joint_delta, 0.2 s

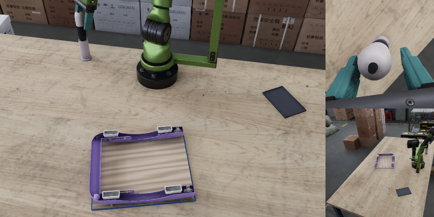R joints 17 -24 -84 123 -28 60 110, -73 -321 172, 22 -19 -96, -66 -75 0, 62. Camera 1114 230 961, -69 -13 -71, -18 98 0

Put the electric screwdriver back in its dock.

R548487517513488507474500
